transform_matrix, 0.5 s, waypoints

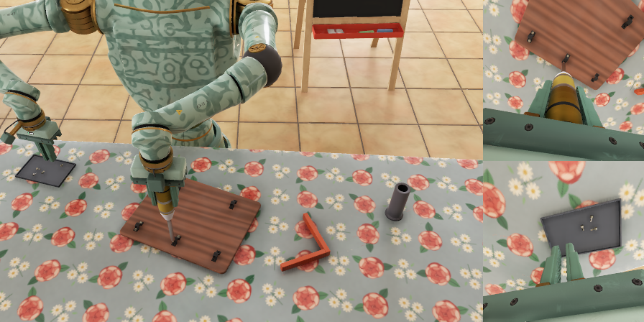R 364 -328 72, 2 5 -100, -22 -97 -6, 10. L 599 70 188, 1 0 -100, 0 100 0, 37. Base. Camera 1279 308 1012, -70 -6 -71, -8 100 -1
right matrix: 0.974 -0.224 0.024 0.364 -0.225 -0.973 0.052 -0.328 0.012 -0.056 -0.998 0.072; gripper: 0.010
left matrix: -1.000 0.005 0.007 0.599 0.005 1.000 0.000 0.070 -0.007 0.000 -1.000 0.188; gripper: 0.037
base: 0.000 0.000 0.000

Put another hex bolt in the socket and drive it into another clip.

right matrix: 0.943 -0.332 0.002 0.358 -0.332 -0.943 0.002 -0.363 0.002 -0.003 -1.000 0.027
left matrix: -1.000 0.004 0.006 0.599 0.004 1.000 0.000 0.070 -0.006 0.000 -1.000 0.189; gripper: 0.027
